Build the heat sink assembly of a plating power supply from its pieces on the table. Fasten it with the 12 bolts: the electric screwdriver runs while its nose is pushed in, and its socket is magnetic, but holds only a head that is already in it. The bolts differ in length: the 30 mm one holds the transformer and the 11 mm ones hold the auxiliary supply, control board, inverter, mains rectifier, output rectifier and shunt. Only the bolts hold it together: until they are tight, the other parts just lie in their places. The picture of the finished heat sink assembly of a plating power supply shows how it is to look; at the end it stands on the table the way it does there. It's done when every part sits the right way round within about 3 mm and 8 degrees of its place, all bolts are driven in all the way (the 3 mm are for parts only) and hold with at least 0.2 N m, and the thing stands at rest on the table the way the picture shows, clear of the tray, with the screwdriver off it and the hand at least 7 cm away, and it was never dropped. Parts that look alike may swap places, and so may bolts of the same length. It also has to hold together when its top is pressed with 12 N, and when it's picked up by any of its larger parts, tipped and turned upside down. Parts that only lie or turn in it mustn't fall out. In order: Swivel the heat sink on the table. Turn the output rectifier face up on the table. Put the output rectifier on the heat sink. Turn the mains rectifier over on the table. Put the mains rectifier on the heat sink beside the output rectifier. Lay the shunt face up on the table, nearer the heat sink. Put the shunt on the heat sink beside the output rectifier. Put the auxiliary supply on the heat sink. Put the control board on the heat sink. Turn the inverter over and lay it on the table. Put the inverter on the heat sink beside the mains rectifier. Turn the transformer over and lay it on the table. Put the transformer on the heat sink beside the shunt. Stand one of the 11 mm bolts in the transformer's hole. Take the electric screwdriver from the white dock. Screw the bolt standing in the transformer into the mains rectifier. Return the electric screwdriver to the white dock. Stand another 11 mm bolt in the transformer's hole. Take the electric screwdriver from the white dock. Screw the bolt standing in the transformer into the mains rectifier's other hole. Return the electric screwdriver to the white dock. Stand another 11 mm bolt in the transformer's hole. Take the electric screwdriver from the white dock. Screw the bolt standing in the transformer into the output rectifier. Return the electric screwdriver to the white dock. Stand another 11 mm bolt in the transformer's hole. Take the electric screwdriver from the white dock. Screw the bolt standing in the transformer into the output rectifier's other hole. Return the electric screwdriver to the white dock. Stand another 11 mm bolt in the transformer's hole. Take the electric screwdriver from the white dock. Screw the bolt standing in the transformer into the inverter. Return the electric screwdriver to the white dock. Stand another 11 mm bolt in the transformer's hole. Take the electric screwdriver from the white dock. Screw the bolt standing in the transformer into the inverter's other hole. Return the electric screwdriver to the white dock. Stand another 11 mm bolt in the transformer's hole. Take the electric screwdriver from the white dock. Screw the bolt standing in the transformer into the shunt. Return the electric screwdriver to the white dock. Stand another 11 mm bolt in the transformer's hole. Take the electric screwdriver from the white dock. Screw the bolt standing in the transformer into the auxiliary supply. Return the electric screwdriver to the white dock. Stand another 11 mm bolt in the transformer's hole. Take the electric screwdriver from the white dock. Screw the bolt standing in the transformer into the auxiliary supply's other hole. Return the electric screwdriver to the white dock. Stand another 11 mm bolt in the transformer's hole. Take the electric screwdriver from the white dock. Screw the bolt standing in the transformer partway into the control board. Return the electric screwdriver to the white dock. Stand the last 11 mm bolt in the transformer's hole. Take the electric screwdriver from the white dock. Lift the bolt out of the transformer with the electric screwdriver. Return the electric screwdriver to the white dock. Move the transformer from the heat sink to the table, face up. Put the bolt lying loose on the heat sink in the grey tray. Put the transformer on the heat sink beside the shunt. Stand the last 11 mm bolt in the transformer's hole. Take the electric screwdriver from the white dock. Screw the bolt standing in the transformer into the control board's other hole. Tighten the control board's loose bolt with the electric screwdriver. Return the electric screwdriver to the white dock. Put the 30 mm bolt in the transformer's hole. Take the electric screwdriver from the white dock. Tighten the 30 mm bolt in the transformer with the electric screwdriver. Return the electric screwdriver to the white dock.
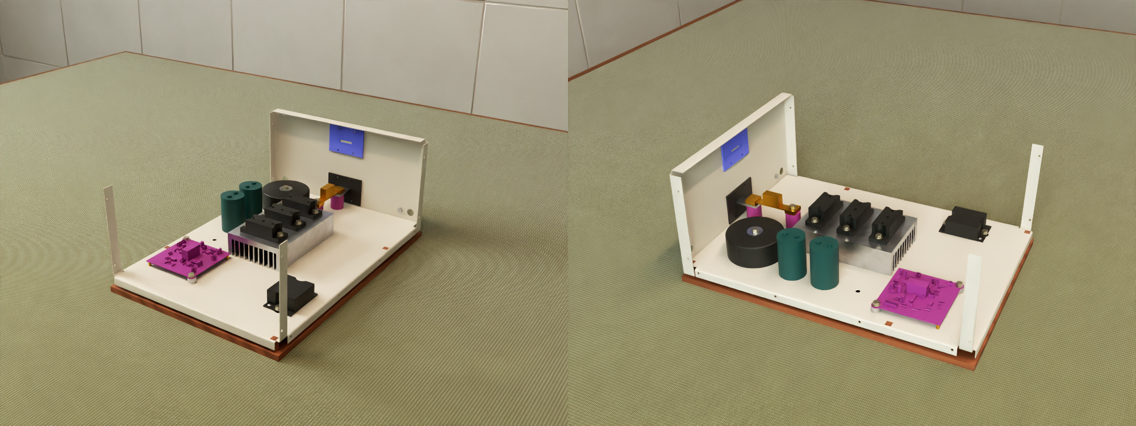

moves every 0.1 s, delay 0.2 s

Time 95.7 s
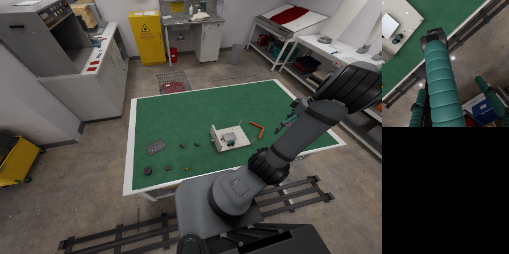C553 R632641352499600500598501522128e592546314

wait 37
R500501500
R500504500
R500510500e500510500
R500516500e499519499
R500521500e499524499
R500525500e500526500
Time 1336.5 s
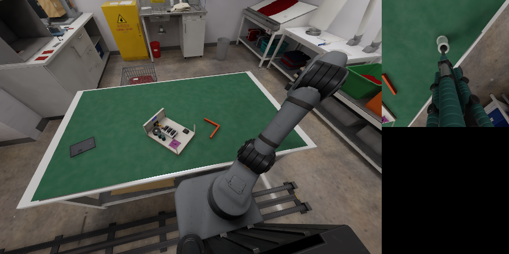C553 R631637374499600499600501495030e591552333

R499530500
R499525500
R499520500
R499514500
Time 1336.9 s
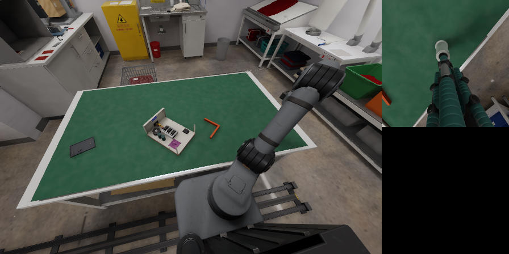C553 R633651374500600499600500495030e594555335

R499509500
R499505500
hold
R500500500
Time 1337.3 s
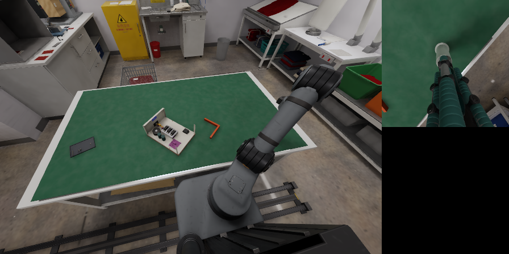C553 R632659374500600500600500495030e595557337

hold
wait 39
R500500500500500500528
hold
hold
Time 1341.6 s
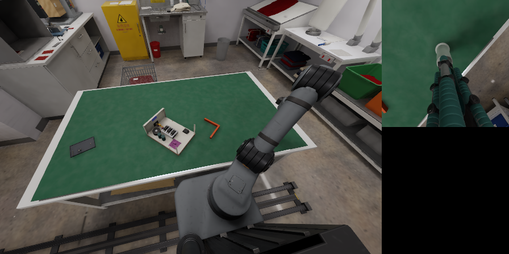C553 R632659374500600500600500495030e596557337

R500501500
hold
hold
hold
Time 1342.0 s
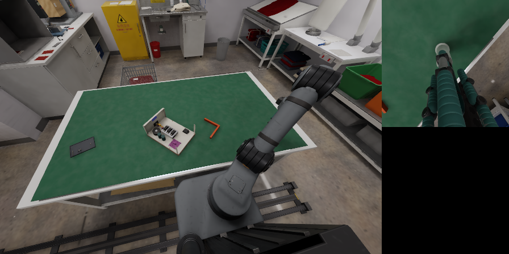C553 R632659374500600500600500495056e596557338

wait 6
R500499500
R500497500
R500491500
R499482500
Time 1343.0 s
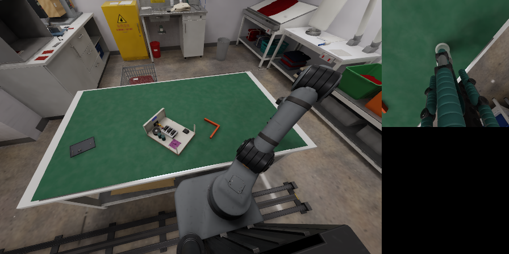C553 R632659374500600500600500495058e596557338

R500472500
R500463501
R499459501500501500500
R498458500500503500500
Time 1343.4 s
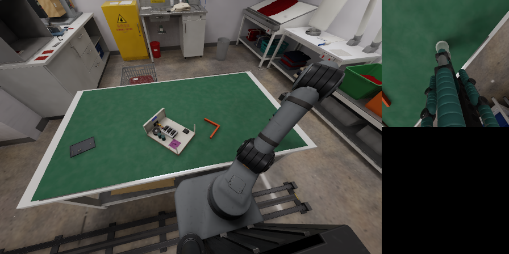C553 R632650374500600500600500495058e594555336

R491461500499508500500
R482466501499516500500
R472475502500525500500
R463484501500534501500
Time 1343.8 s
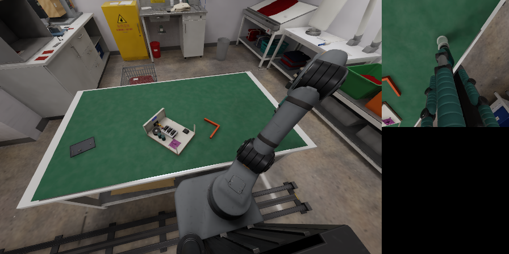C553 R629632375500600500599500486058e589551332

R458491501500538501500
R456496502499539500500
R455499502499540500500
R456500502500540500500
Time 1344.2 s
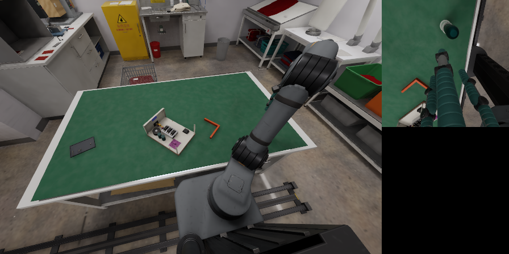C553 R613625375500600500579500439058e577546330

R456500502500540500500
R456501502500540500500
R456502502500540501500
R456502502500540501500
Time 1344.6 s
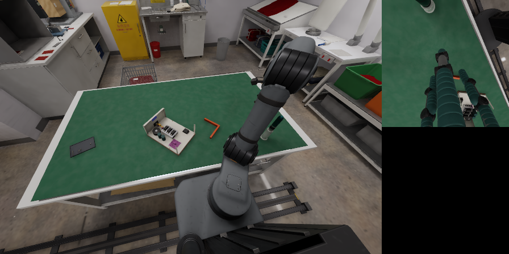C553 R593625376500600500530500405058e562542328

R458505502499538500500
R462509502499535500500
R470510502500527500500
R481508501500518500500
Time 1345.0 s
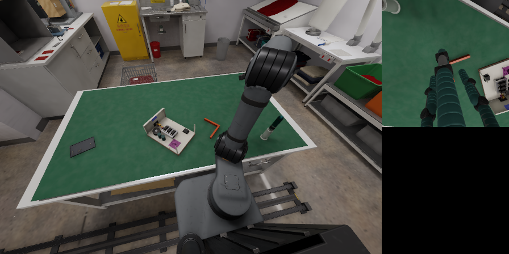C553 R575627377500600499472499404058e549541326

R490505500500510500500
hold
hold
R500500500
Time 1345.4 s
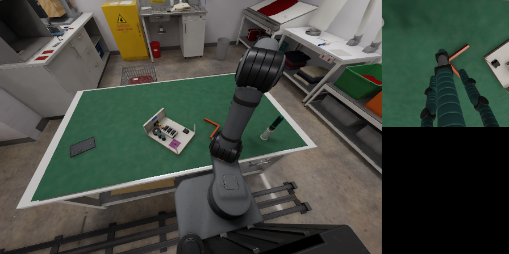C553 R567630377500600499449499414058e543541326

hold
B500501500
B500506500
B500515500
B500524500
R498499500500500500500 B501533500
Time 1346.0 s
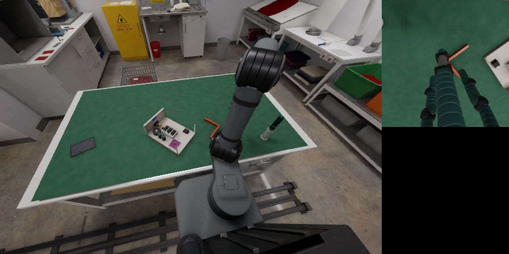C553 R567631377500600499449499414058e542541326

B501540500
B501547500
R499500499 B501553500
B501558500
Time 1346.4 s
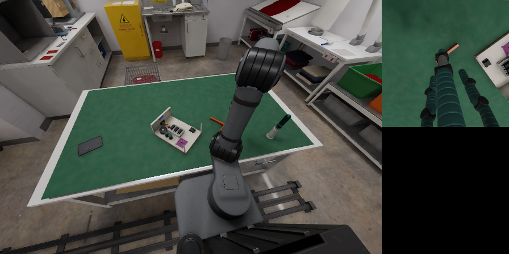C553 R567630377499600499449499414058e542541326

B502562500
B502565500
B501568500
B501569500
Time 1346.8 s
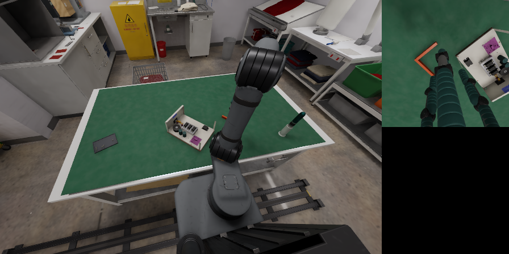C553 R567630377499600499449499414058e543541327

B502569500
B502568500
B501566500
B501562500
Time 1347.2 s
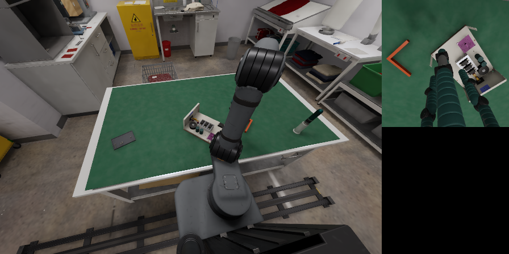C553 R567630377500600499449499414058e543541327

B501557500
B501552500
B501546500
B501539500
